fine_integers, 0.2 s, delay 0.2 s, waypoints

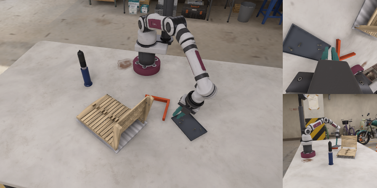R 391 220 53, -20 -34 -92, -22 -90 38, 10. Camera 993 191 765, -69 -16 -70, -22 98 -1
39133,21997,5297,27322,-3578,-2170,1015

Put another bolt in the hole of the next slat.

40057,26038,5150,28152,-7509,-1292,1015
